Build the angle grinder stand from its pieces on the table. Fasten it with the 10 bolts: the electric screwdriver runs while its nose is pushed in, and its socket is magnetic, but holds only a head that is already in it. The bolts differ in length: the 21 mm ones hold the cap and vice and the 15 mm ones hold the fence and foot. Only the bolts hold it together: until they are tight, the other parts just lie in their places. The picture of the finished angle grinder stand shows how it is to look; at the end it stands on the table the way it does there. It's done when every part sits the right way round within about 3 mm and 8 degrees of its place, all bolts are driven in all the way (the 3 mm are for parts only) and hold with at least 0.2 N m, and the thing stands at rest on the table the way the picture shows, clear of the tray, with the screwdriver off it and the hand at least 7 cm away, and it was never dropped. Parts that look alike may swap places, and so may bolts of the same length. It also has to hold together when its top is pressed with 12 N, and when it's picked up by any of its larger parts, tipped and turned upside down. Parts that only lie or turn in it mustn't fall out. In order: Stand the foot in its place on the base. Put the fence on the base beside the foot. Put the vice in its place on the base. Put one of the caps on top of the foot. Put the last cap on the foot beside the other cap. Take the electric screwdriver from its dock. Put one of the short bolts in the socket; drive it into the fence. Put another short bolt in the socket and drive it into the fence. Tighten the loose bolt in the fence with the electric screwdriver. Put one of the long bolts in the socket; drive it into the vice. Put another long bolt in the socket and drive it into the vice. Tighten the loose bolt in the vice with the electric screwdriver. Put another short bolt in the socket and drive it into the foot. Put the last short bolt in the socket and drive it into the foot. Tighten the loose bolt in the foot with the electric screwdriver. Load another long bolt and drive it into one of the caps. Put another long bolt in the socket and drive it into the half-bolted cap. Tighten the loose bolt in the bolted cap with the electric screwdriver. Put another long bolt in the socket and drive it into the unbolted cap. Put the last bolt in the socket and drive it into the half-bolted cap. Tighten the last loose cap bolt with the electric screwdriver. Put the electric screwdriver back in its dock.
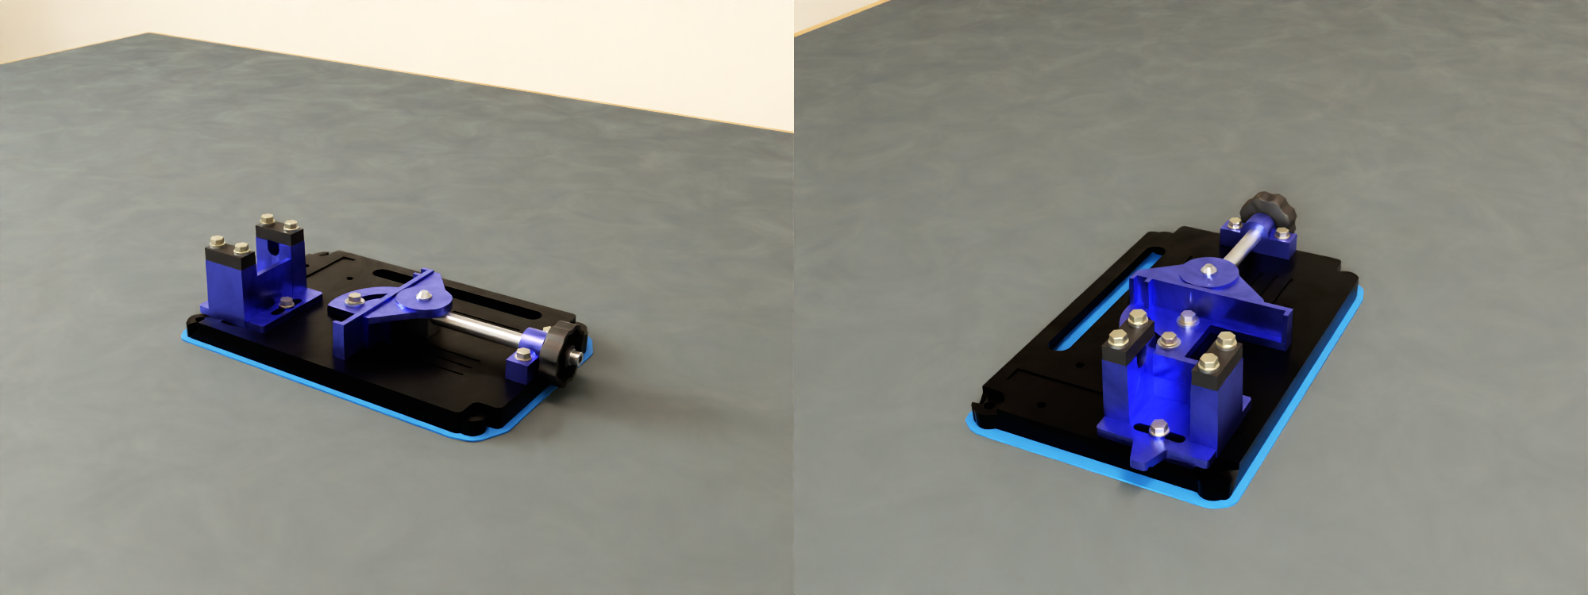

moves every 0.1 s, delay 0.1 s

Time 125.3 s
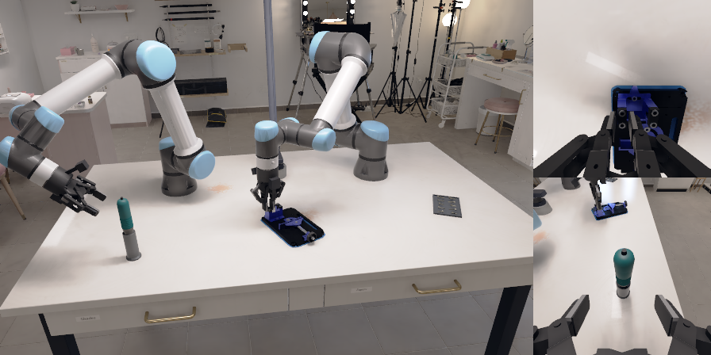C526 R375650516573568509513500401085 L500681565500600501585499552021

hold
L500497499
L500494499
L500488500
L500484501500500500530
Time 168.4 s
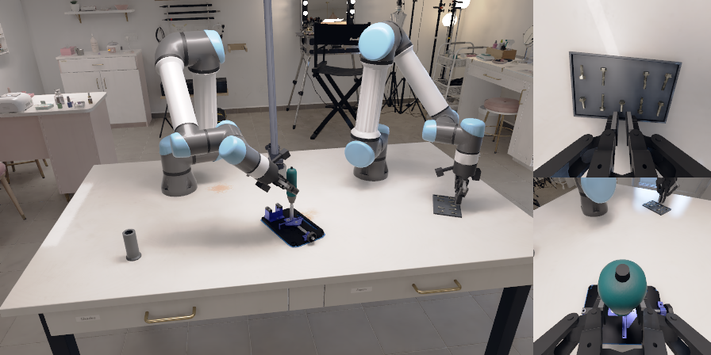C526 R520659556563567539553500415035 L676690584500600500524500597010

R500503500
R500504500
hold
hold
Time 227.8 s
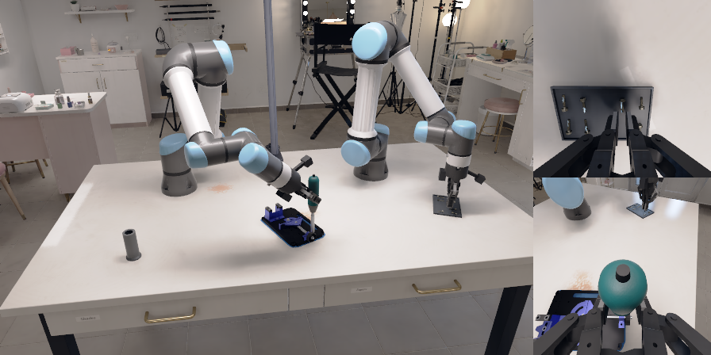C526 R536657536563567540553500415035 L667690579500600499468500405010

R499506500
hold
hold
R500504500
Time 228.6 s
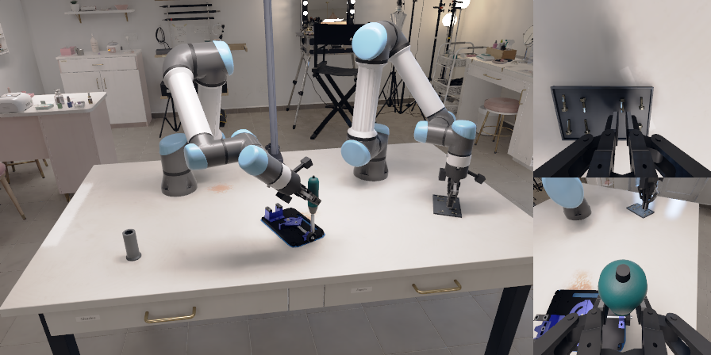C526 R536658535563566540553501415035 L667690579500600499468500405010

R500504500
hold
R500504500
hold
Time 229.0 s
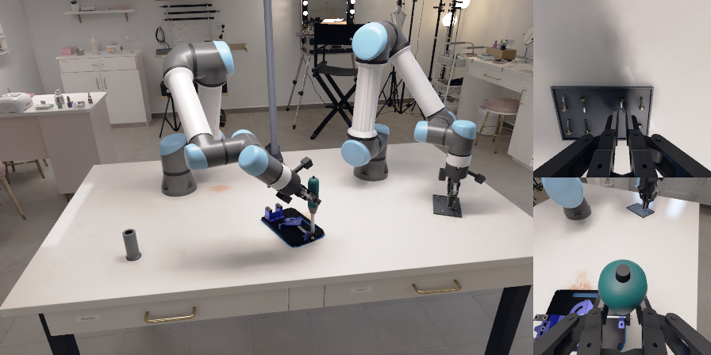C526 R536658535563566540553501415035 L667690579500600499468500405010

hold
hold
hold
hold
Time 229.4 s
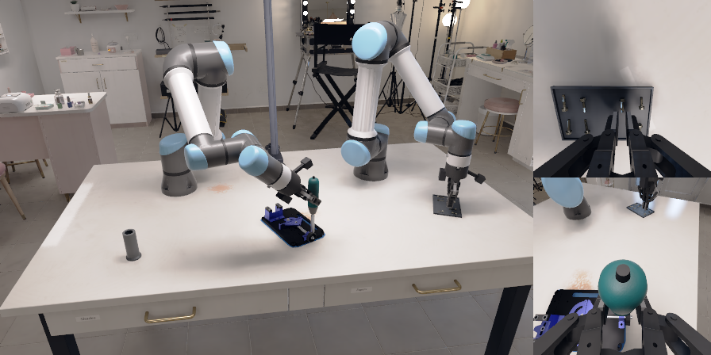C526 R536658535563566540553501415035 L667690579500600499468500405010

hold
hold
hold
hold
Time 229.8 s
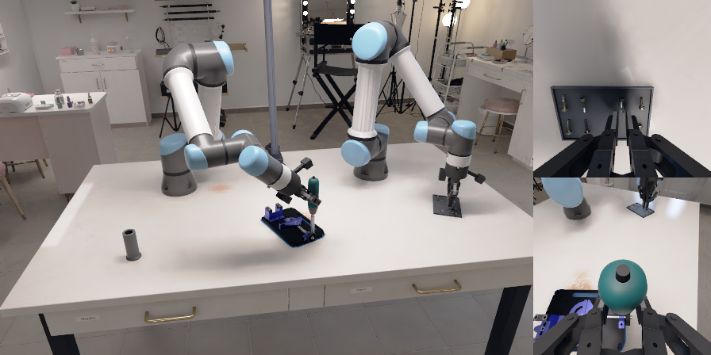C526 R536658535563566540553501415035 L667690579500600499468500405010

hold
hold
hold
hold
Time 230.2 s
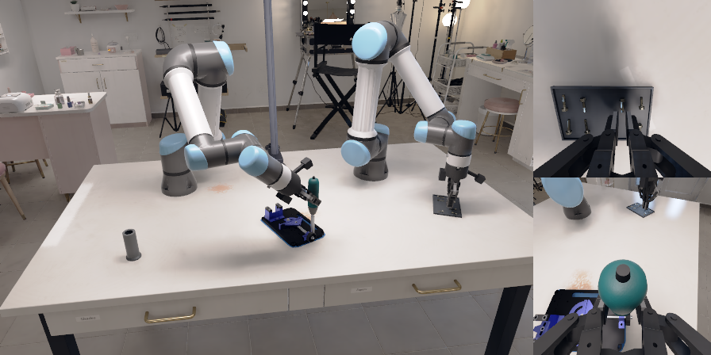C526 R536659535563566540553501415035 L667690579500600499468500405010

hold
hold
hold
hold
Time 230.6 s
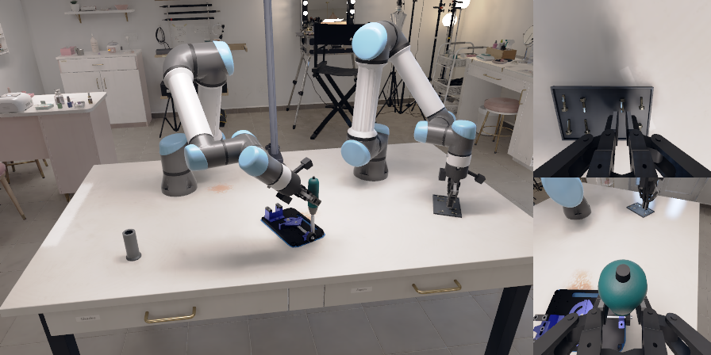C526 R536659535563566540553501415035 L667690579500600499468500405010

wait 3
L501501499
L503502499
L504502499500499500500
L503502499
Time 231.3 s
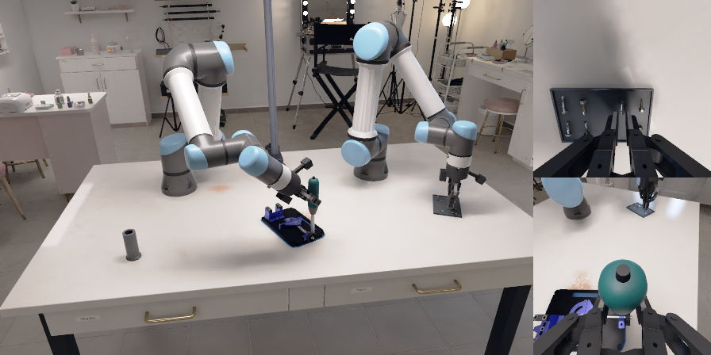C526 R536659535563566540553501415035 L668690579500600500468500405010

L503503499500499500500
L502503499
L501503499
L500503500
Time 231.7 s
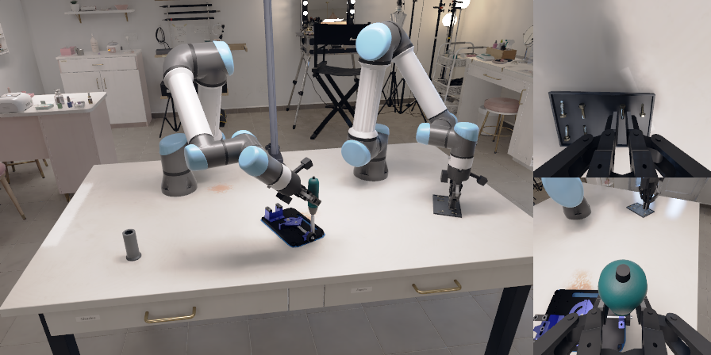C526 R536659535563566540553501415035 L669692578500600500470500405010

L500504500
L500504500
L500504500
L500503500
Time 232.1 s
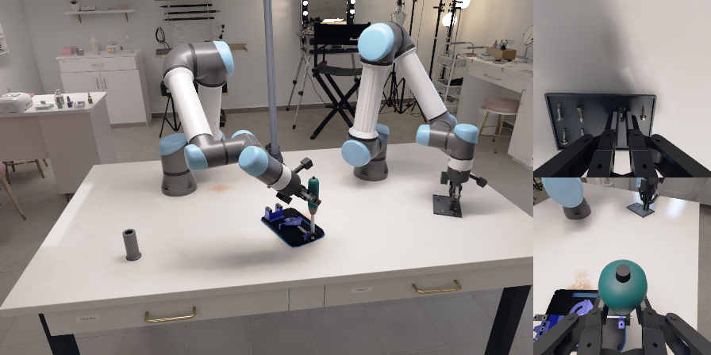C526 R536659535563566540553501415035 L669693579500600500470500405010

R500499500500500500500 L500500500
hold
hold
hold
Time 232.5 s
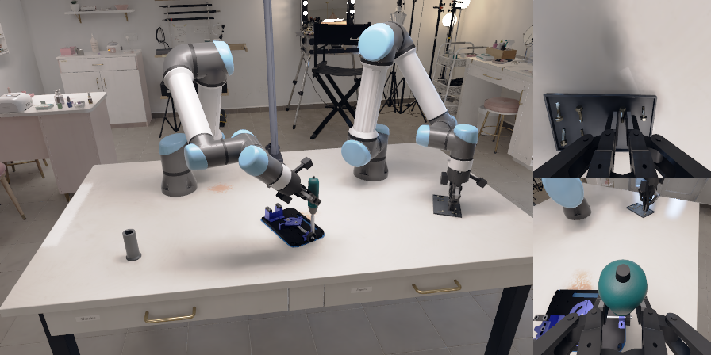C526 R536658535563566540553501415035 L669693579500600500470500405010

hold
hold
L500500500500500500490
hold
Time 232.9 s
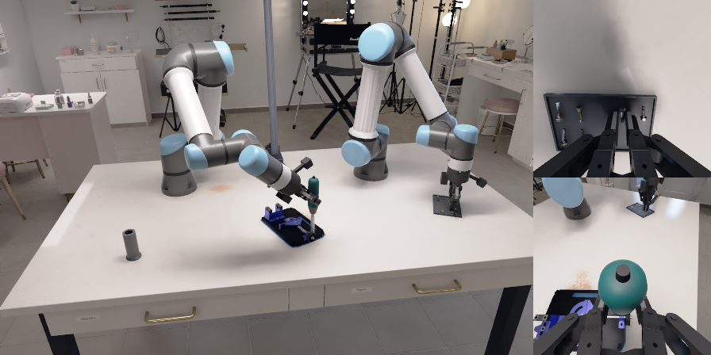C526 R536658535563566540553501415035 L669693579500600500470500405009

hold
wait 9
L500498500
L500494500
L497489499501498499500
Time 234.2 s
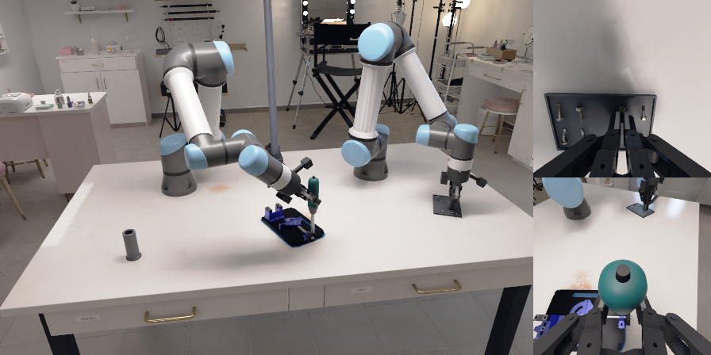C526 R536658535563566540553501415035 L669692579500600499470500405003

L493484498504495498500
L486484496508491497500
L476486493512486496500
L467490491516481494500
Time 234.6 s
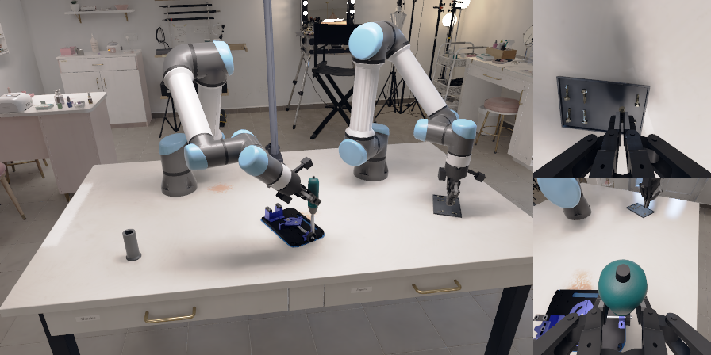C526 R536658535563566540553501415035 L663686576504599510483511402003

L463494489519478493500
L461496489519477493500
L461497490520476493500
L461497490520476493500
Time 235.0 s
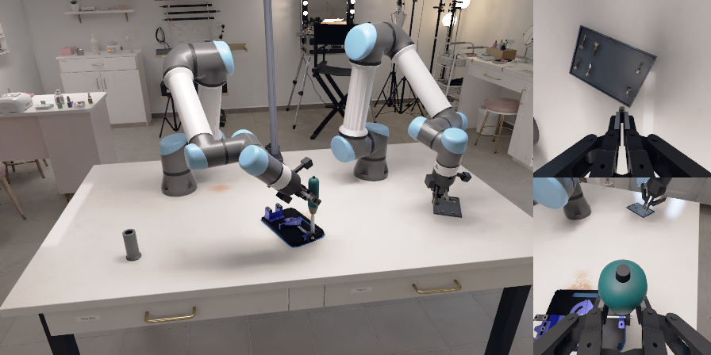C526 R536658536563567540553501415035 L648684572506593535514534407003

L461496490520476493500
L461496489520476493500
L460496487521475493500
L459497488521475493500
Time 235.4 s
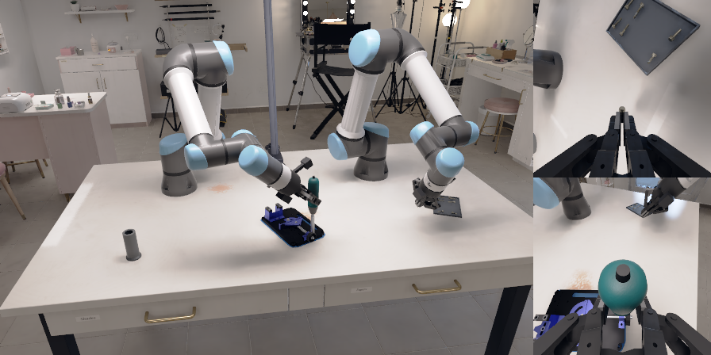C526 R536658535563566540553501415035 L629682566496576564552557436003

L459497489520475493500
L460497489520475493500
L460496488520475493500
L460496488520475493500
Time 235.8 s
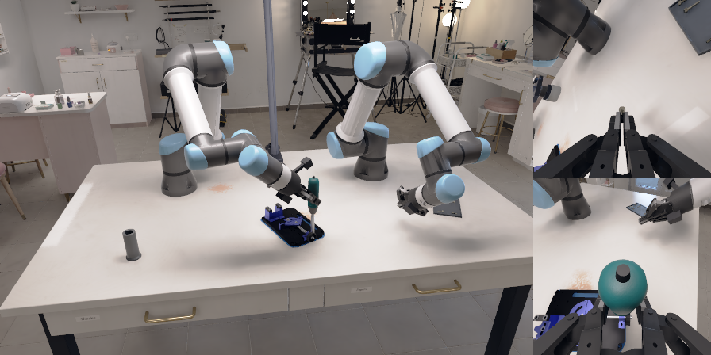C526 R536658535563566540553501415035 L614680561480559578573562471003

L460496488520474494500
R500499500 L460496487520474494500
R500496500 L459496485520474493500
R500489500 L459496485520474493500
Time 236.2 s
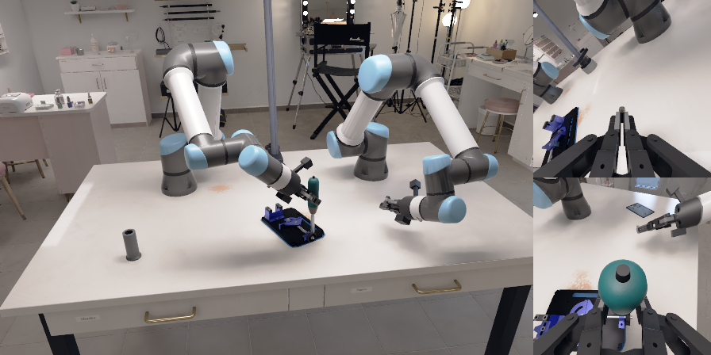C526 R536658536563566540553501415035 L595678554453537580581553523003

R500479500 L460496485520475493500
R503471501 L460496485520475493500
R507464502 L459496486519474493500
R512460504 L460496486519473493500
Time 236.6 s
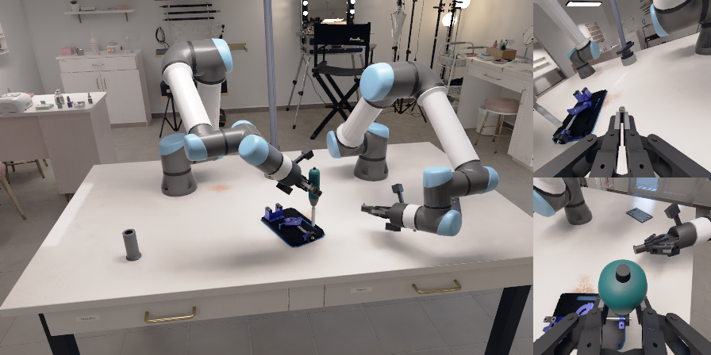C526 R537647536563567540553501415035 L577676547430521568571532563003

R517459505 L461496485519474493500
R519465507 L463497486517476493500
R518474507 L465498489514480494500
R516486507 L470499494510485496500
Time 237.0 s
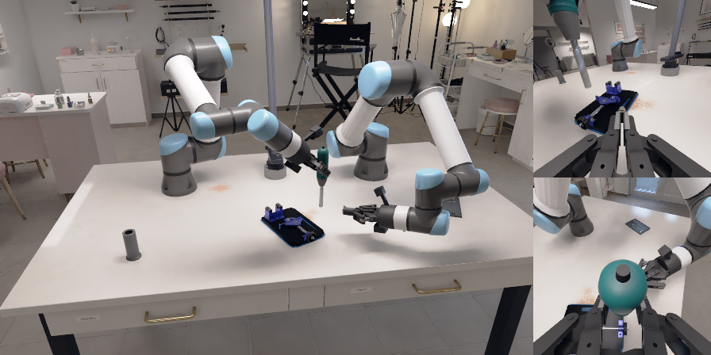C526 R544633539563567540553501415035 L563674542414514549550509586003

R513499506 L477500500506490497500
R510506506 L485501502503494498500
R508507505 L491501502
R506505504 L495501501
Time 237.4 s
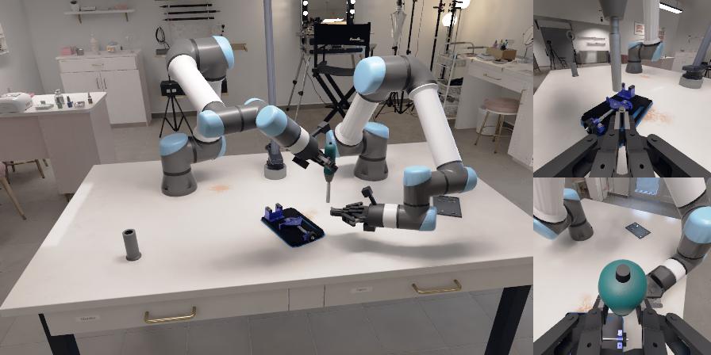C526 R549633542563566540553501415035 L554674542409513539540500592003

R504503502
R501501501
L500500500
R500499500
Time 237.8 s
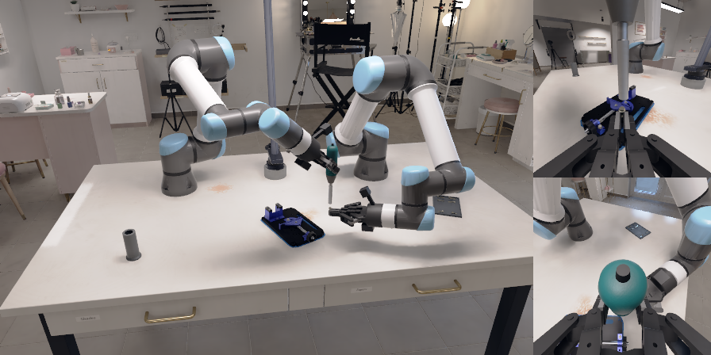C526 R550634543563566540553501415035 L553674542409513539539500592003

hold
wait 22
R500501500
R500504499
R500506498
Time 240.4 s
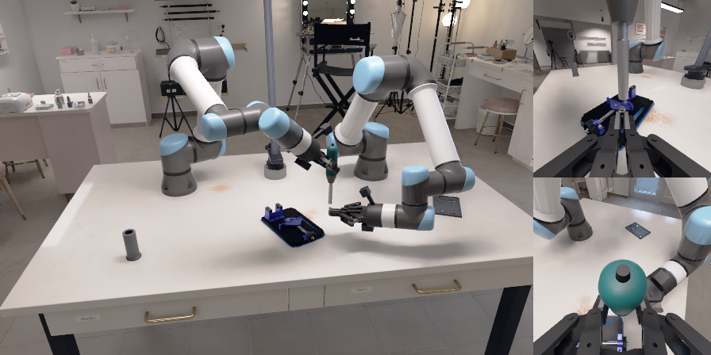C526 R550635543563566540553501415035 L553674542409513539539500592003

R500507498
R500506499
R500504500
R500503500
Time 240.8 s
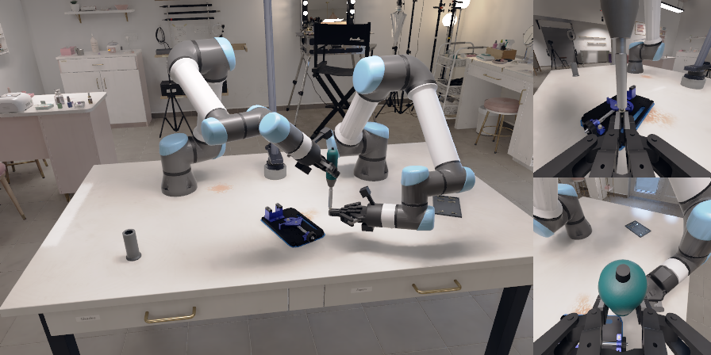C526 R550638542563566540553501415035 L553674542409513539539500592003

R500503500 L500499500
R500504500
R500505500
R500506500
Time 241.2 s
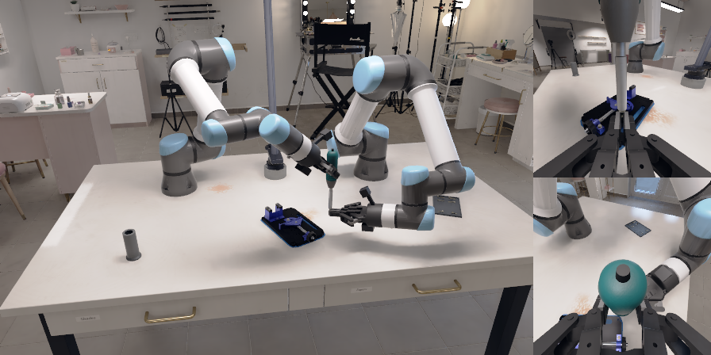C526 R551638542563566540553501415035 L553675542409514539539500592003

hold
R500505501
R500504501
R500501501
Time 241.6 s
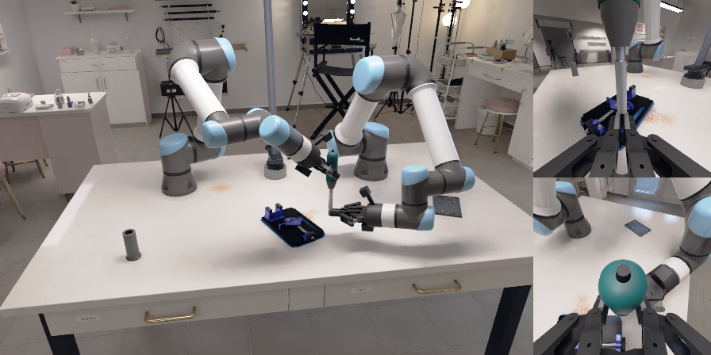C526 R551640542563566540553500415035 L553675542409514539540500592003

R500499500
R500499500
R500499501
hold
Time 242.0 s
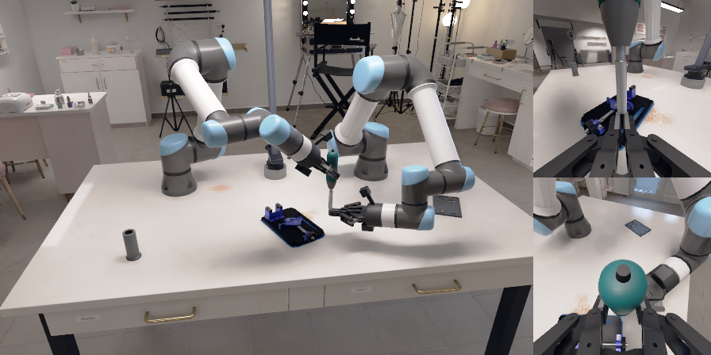C526 R551639542563566540553500415035 L553674542409514539539500592003

hold
hold
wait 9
L500501500500500501514
L500501500500500501508
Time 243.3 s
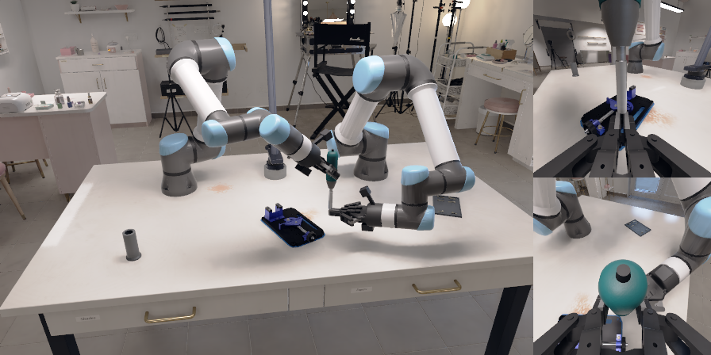C526 R551639542563567540553500415035 L553674542409513539540500592003

hold
L500499500
R499499499
hold
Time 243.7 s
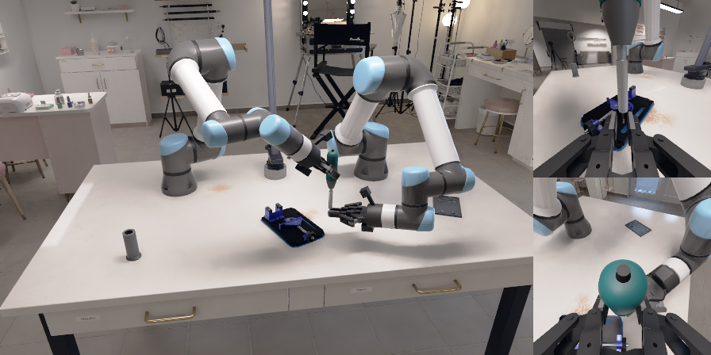C526 R551639542563566540553501415035 L553674542409513539540500592014

L501500500
L502500500
L503499499
R500499500 L507498496
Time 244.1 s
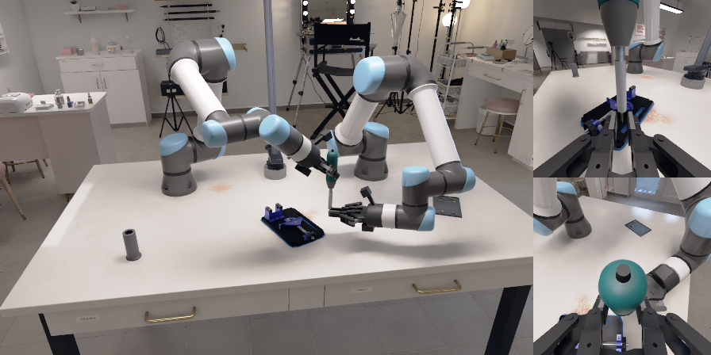C526 R550639542563566540553501415035 L554674542409513539540500592014

R499499500 L513497495500500499496
R496500498 L520496496499500497500
R491502495 L526495499498499495500
R480505491 L533498503497499491500
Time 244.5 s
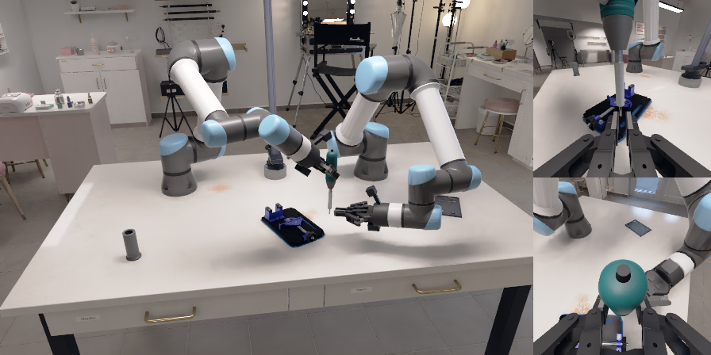C526 R550639542563566540553500415035 L559673540409515539539500592010

R470506487 L540502507495499487500
R465507485 L546504510494499484500
R466508485 L549506512493499482500
R472511487 L549506513493498481500
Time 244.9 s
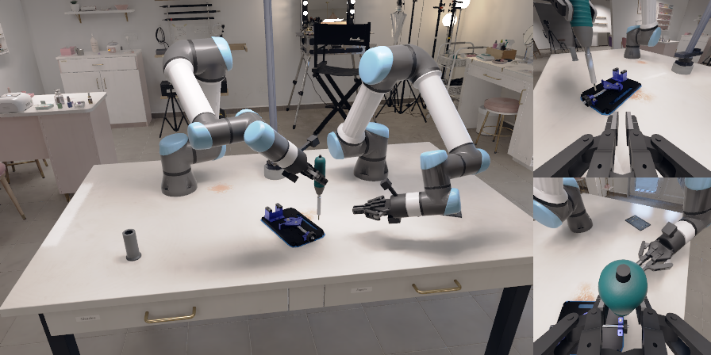C526 R537643536564566540553500415035 L579674544413535535537498593010

R479513490 L549506513493498481500
R488517494 L551507512493499481500
R496518498 L550508511493499481500
R500514500 L551508512493499481500
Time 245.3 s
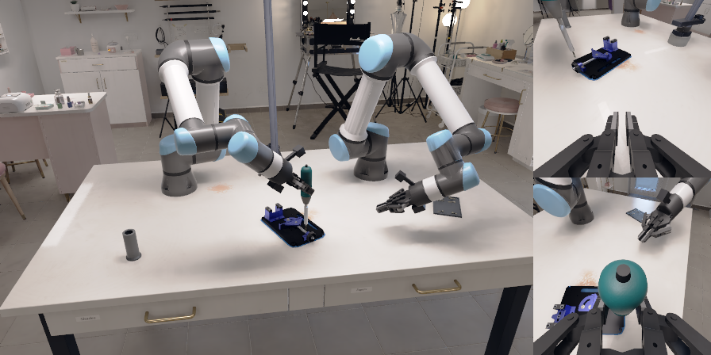C526 R529648532563566540553501415035 L597676550423557529534498594010

R500508500 L551507513494499481500
L551507513494499481500
L551506513493499481500
L552506513493499481500
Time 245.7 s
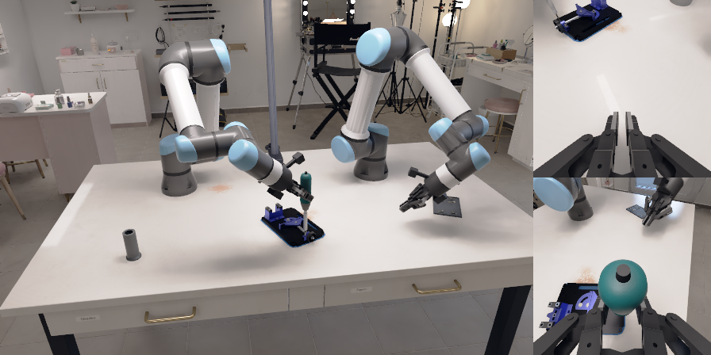C526 R529652532563566540553501415035 L619679556440577521530497595010

L552506512493499481500
L552507513493499481500
L552507513494498481500
L553506512494498481500
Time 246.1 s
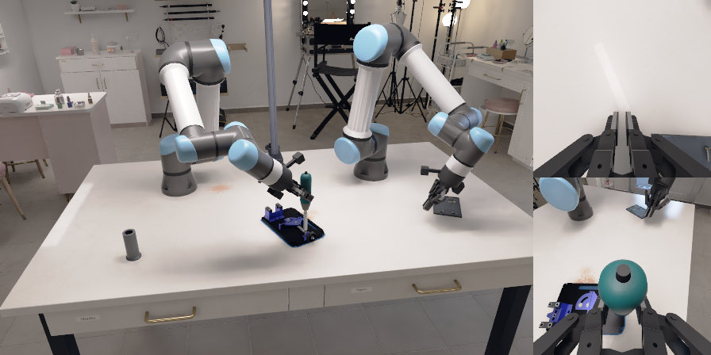C526 R529652532563566540553501415035 L641682562463592512527498596010

L551506511494499481500
L547507510494499482500
L540509509495499485500
L529511507496499488500
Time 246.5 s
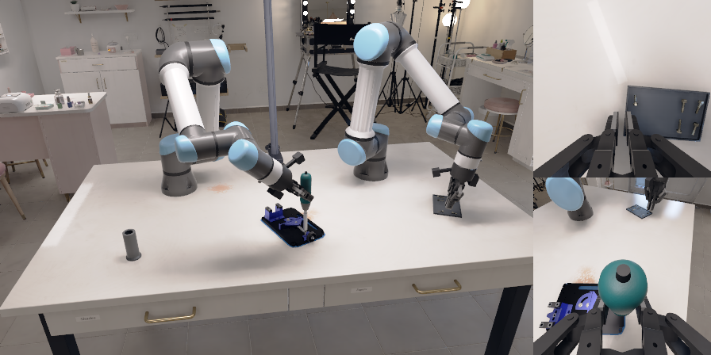C526 R529652532563566540553501415035 L665685569490599503524500597010

L519512505497500492500
L508509502499500496500
L502506500500500498500
L499503499
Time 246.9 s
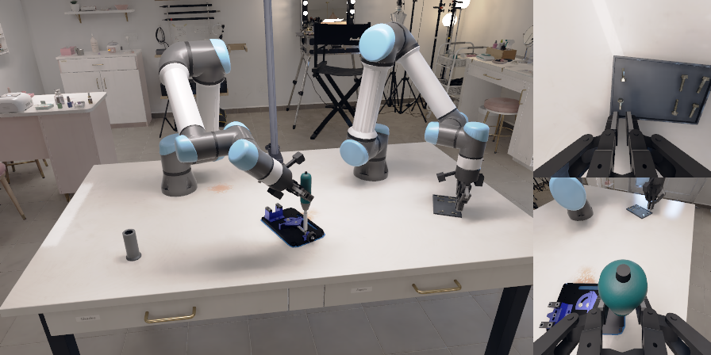C526 R529652532563567540553501415035 L672689571499600500523500597010

hold
hold
L500500500
hold
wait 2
